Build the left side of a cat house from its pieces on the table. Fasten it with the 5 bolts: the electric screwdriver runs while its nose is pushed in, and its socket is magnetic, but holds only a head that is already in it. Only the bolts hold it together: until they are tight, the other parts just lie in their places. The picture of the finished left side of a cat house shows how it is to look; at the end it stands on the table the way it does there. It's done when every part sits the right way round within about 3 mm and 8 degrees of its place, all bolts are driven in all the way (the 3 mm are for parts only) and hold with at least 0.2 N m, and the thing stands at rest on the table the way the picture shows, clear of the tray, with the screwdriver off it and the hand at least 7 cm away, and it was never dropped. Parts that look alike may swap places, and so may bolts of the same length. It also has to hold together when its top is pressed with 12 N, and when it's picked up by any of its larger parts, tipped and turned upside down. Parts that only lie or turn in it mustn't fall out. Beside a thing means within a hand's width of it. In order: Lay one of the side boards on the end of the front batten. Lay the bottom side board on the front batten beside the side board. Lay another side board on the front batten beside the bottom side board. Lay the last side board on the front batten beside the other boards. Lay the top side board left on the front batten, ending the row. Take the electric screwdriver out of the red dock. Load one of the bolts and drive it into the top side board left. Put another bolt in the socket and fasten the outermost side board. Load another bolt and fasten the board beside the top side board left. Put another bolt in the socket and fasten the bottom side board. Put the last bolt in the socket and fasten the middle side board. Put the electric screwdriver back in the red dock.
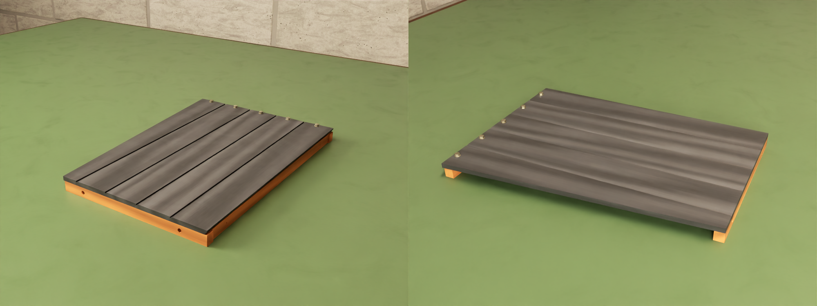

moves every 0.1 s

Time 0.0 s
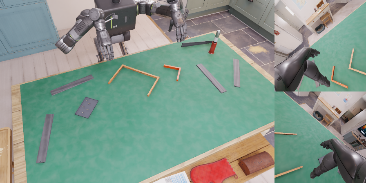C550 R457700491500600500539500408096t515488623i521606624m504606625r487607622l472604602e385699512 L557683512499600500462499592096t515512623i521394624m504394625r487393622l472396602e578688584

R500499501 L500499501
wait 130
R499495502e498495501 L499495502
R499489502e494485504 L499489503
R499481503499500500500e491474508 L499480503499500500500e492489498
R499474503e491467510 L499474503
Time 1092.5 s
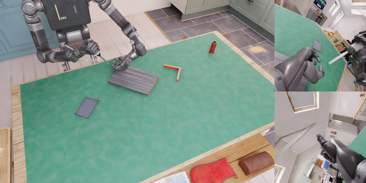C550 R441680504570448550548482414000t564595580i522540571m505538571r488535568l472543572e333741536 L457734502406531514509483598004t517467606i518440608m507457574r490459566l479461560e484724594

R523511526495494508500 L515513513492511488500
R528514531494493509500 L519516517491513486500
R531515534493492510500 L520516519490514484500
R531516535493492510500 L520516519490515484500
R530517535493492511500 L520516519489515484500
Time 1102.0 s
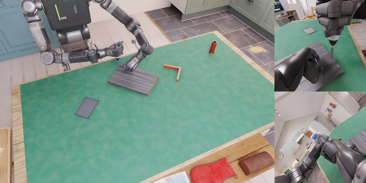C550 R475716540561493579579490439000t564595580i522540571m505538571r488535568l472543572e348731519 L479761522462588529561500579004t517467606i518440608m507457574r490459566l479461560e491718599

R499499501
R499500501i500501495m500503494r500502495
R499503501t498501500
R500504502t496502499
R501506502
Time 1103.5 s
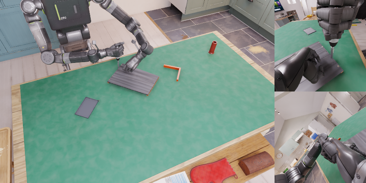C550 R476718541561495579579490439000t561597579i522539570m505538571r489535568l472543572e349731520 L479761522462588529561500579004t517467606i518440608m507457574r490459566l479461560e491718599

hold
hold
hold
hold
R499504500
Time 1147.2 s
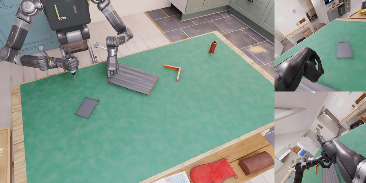C550 R416693474585497552551487415000t565595580i522538569m505537570r489534567l472542572e293714505 L451736472479597487480509598000t518460604i519446606m507457570r490460562l479461557e476724573

R457498466501510500500 L457519478504487499500t499502502i499497502r500500502
R457498467501511500500e475494513 L460522477504486499500m499500502r500500501
R458497468501511500500 L463525478504485499500t500499500i500501500e468501472
R459497468501510500500 L468530481504486499500r500500501
R460498467502510500500 L475534485504487499500
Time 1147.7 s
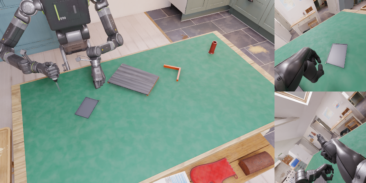C550 R394693456593495535535489407000t565595580i522538569m505537570r489534567l472542572e282712512 L432749461484598490457502590000t517462606i518444608m506457574r490460566l479461560e459727559

R462497468502510501500 L483535491503489500500
R465497472501509501500 L491531497502492500500e485504498
R475497480500507500500 L497524501
R485498488500505500500 L500516502
R494498495 L501510502
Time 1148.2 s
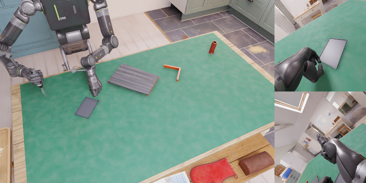C550 R378692443597495522521491403000t565595580i522538569m505537570r489534567l472542572e277710516 L427763459485599492447499585000t517462606i519444608m506457574r490460566l479461560e451729558

L501505502
L501502501
R501498502
R501498502500500501500
hold
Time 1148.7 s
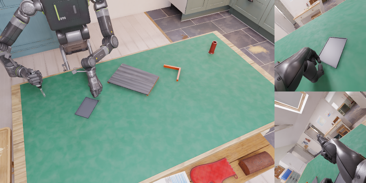C550 R378692442598495521521491403000t565595580i522538569m505537570r489534567l472542572e276710516 L427765459485599492447499585000t517462606i519444608m506457574r490460566l479461560e451729558

hold
hold
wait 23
L501502501
L502505501
L502509501499500500500
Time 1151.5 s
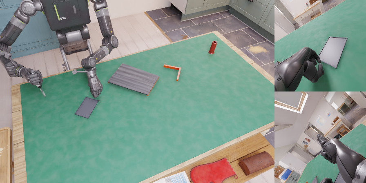C550 R378692442598495521521491403000t565595580i522538569m505537570r489534567l472542572e276710516 L427766459485599492447499585000t517462606i519444608m506457574r490460566l479461560e451729558

L502510501
L501510501
L501509499
L499505497
L499502496
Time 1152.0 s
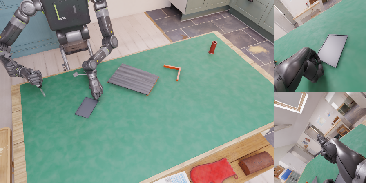C550 R378692442598495521521491403000t565595580i522538569m505537570r489534567l472542572e276710516 L428771458485598491447500585000t517462606i519444608m506457574r490460566l479461560e450730559

L496501494i500499500
L494500492
L492500487i499497502
L491499483i499496503
L491499481i499494504
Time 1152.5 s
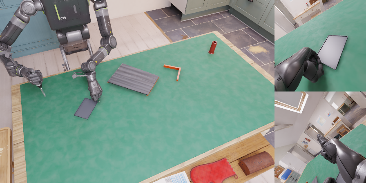C550 R378692443598495521521491403000t565595580i522538569m505537570r489534567l472542572e276710516 L426771454485598490447500585000t517462606i519446606m506457574r490460566l479461560e447728555

L493501484i499495503
L494501487t501501502i500499501e497489485
L495500489i500501499e502487485
L497498493i500501500
L499496498i500501500e504493494
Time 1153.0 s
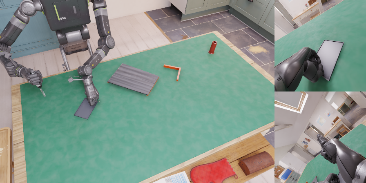C550 R378692442598495521521491403000t565595580i522538569m505537570r489534567l472542572e276710515 L422771447485598491447500585000t518462606i519443608m506457574r490460566l479461560e445723548

L500492503t500501500
L502488506e511496500
L501484507
L503481505
L503482504
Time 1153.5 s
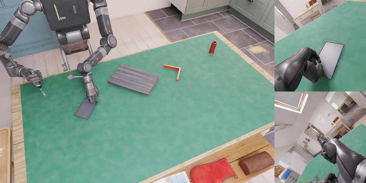C550 R378692442598495521521491403000t565595580i522538569m505537570r489534567l472542572e276710516 L423765448485598491447500585000t518463607i519444608m506457574r490460566l479461560e449721548

L503486503
hold
hold
hold
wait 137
L500497501
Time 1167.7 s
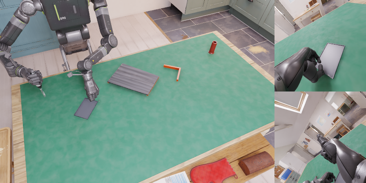C550 R378692442598495521521491403000t565595580i522538569m505537570r489534567l472542572e276710516 L423762449485598491447500585000t518463607i519444608m506457574r490460566l479461560e450721548

L500495501
L500492501499501500500i500499500
L500488501499506500500
L501485502500513500500t500502500i500498500
L503484503500522500500
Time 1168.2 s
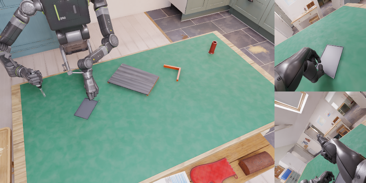C550 R378692442598495521521491403000t565595580i522538569m505537570r489534567l472542572e276710516 L423758449485598492454501589000t518463607i519443608m506457574r490460566l479461560e453720548

L505489506500528500500t500503500i499497500e528491504
L506495508500531500500
L505502508500532501500t500502500
L504510506500533501500
L503514504500531501500
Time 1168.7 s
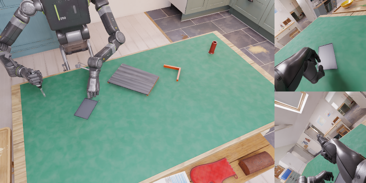C550 R378692442598495521521491403000t565595580i522538569m505537570r489534567l472542572e276710516 L424758452483598501505500600003t518466606i518440608m506457574r490460566l479461560e465716550

L501516503500526500500
L499516502500519500500
L499515502499511501500
L500513502
L500510502500501500500
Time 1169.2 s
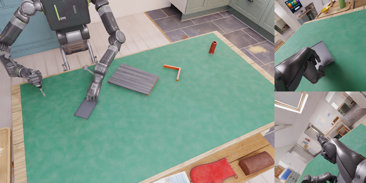C550 R378692442598495521521491403000t565595580i522538569m505537570r489534567l472542572e276710516 L424766453483598505533501594003t518466606i518440608m506457574r490460566l479461560e465715549

L500506501
L500502501
hold
hold
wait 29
L501501502
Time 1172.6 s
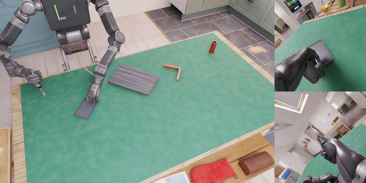C550 R378692442598495521521491403000t565595580i522538569m505537570r489534567l472542572e276710516 L424768453483598506533500594003t518466606i518440608m506457574r490460566l479461560e464715549

L501503502
L501504502
L501504501
L501505501
L501504501
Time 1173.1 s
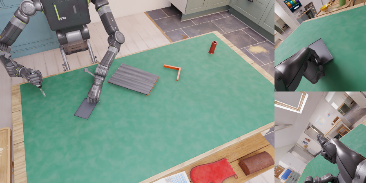C550 R378692442598495521521491403000t565595580i522538569m505537570r489534567l472542572e276710516 L424770453483598506533500594003t518466606i518440608m506457574r490460566l479461560e463716549

L500502501
hold
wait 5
L501500501t500497500i500503500
Lt500497499i500503499
Lt500495497i501505497m500500497r500499498l500500498
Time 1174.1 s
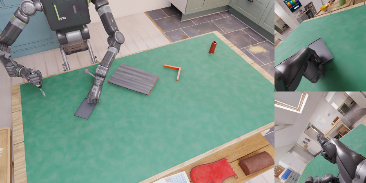C550 R378692442598495521521491403000t565595580i522538569m505537570r489534567l472542572e276710516 L424771453483598506533500594000t518465606i518441608m506457574r490460566l479461560e463716549

Lt501493496i502507496r500500497l501500497
L500500501t501496498i501504498m501500497r500500497
Lt500496499i500503499m501500497r500500497l501499497
Li500502499m500500497r500500497
L500499501t500496498m500500497r500500497l500500498
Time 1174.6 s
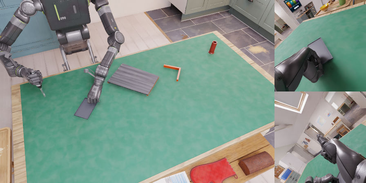C550 R378692442598495521521491403000t565595580i522538569m505537570r489534567l472542572e276710516 L424771453483598506533500594000t518461605i519446606m507457569r490460561l479460555e463716549

Lt501494498i501504499m500500497r500500497l500500498
Li501505499m500500497l500500498
Lm500500497r500499497l500499498
L499500499t500493497i500505498m500500497l500499498
L497500496i500506497m500499498
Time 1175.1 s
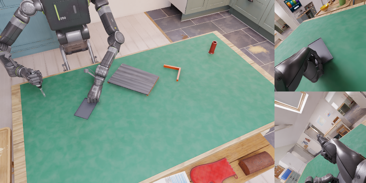C550 R378692442598495521521491403000t565595580i522538569m505537570r489534567l472542572e276710516 L424771453483598506533500594000t518461606i519447606m507457564r490459557l479460552e463716549

L494500492r499499499l500499499
L492500487t501491496i501504498m500498499
L490499483r499499499
L490496483i500502499r500498499
L490496484
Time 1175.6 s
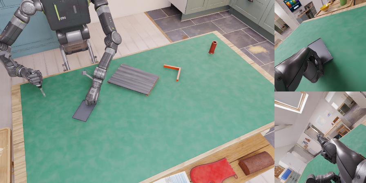C550 R378692442598495521521491403000t565595580i522538569m505537570r489534567l472542572e276710516 L421771448483598506533500594000t517462606i520450605m507455563r490458556l478459551e457713543

L491497485
L492500489t502491496i501503499
L494500492
L496499496t501494497i500499500m500500502r500501502l500500501
Lt500500499i498493502m500502507r500501504l501502505
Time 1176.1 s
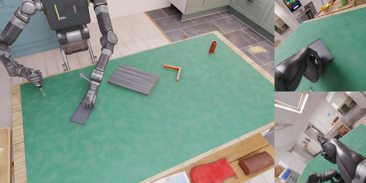C550 R378692443598495521521491403000t565595580i522538569m505537570r489534567l472542572e276710516 L418771443484598506533500594000t517462607i520451606m507455563r490457556l478459551e452710539

L498498498t500504500i498489502m500500508r500504507
Lt500504500m500502506r500502507l501502506
Lt501503500m500500502r500501505
Lm500500502r500499503l500500503
Lm500500502r500500502
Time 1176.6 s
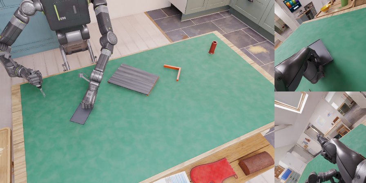C550 R378692442598495521521491403000t565595580i522538569m505537570r489534567l472542572e276710516 L417771442483598506533500594005t517468606i518440608m507456572r490460565l479461559e451710538

hold
Lt500499500m500500502
hold
Le482512503
hold
hold
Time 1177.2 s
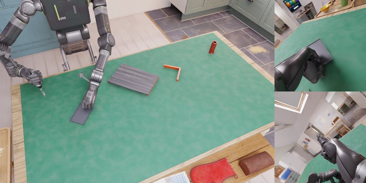C550 R378692442598495521521491403000t565595580i522538569m505537570r489534567l472542572e276710516 L417771442483598506533500594004t518467607i518440608m507456574r490460566l479461560e447713540

hold
hold
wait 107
L500497501
L500494501e504497499
L502486502500501501500
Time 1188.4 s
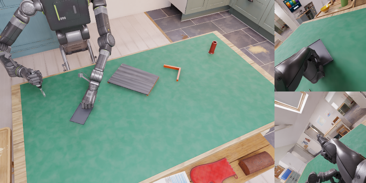C550 R378692442598495521521491403000t565595580i522538569m505537570r489534567l472542572e276710516 L417770442483598506533500594004t518467607i518440608m507456574r490460566l479461560e448713539

L504477504500503502500e514493499
L510469509501507503500
L516466514502511504500
L527470523503513505500
L534477530504515505500
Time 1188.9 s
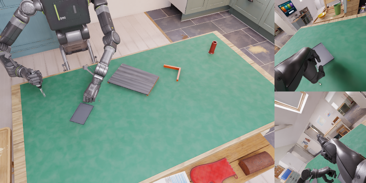C550 R378692442598495521521491403000t565595580i522538569m505537570r489534567l472542572e276710516 L423757448480597510546500589004t518467607i518440608m507456574r490460566l479461560e458710541

L539487537504515505500
L541491540503515506500
L542494539503513506500
L541495535503512505500
L533497526503510503500
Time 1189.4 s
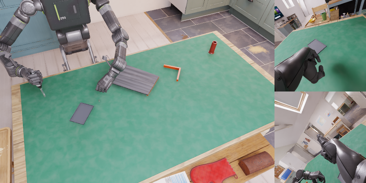C550 R378692442598495521521491403000t565595580i522538569m505537570r489534567l472542572e276710516 L443752466475595521565500576004t518467607i518440608m507456574r490460566l479461560e472711551

L522498517502507502500
L511498509
hold
hold
hold
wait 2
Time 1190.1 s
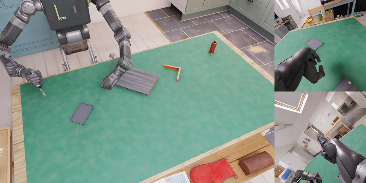C550 R378692442598495521521491403000t565595580i522538569m505537570r489534567l472542572e276710516 L449752470475594524570500572004t518467607i518440608m507456574r490460566l479461560e474710552

B501505493
B502514481
L502499502500500501500 B505525465
B507535451
R504497502500500501500 B509543440
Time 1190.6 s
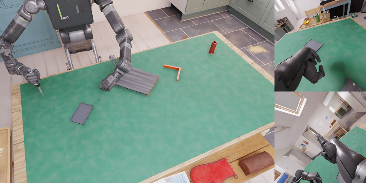C550 R374692444599495513512491401000t565595580i522538569m505537570r489534567l472542572e280710526 L447752466477594526576500565004t518467607i518440608m507456574r490460566l479461560e480710545

R502498501 B510549432
L499499500 B512553425
B513554423
B513554423
B511550429
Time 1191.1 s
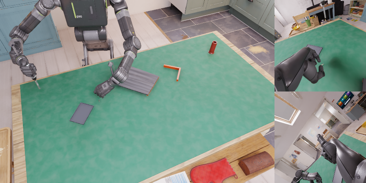C550 R365692453599495486486491401000t565595580i522538569m505537570r489534567l472542572e295709556 L441752455484594531590500544004t518467607i518440608m507456574r490460566l479461560e493710522

B510546436
B508538447
B506529460
B503517475
B500497504
